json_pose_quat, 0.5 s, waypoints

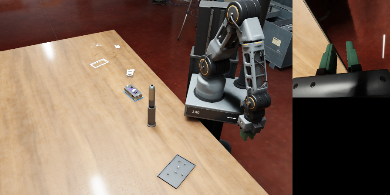R 314 181 103, 0 1 -100, -50 87 0, 22. Base. Camera 1202 -32 934, -76 -20 -61, -25 97 0
{"arm": {"position": [0.314, 0.181, 0.103], "rotation": [0.001, -0.259, 0.966, 0.002], "gripper": 0.022}, "base": [0.000, 0.000, 0.000]}

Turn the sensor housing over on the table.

{"arm": {"position": [0.390, 0.071, 0.148], "rotation": [0.001, -0.233, 0.970, -0.067], "gripper": 0.057}}
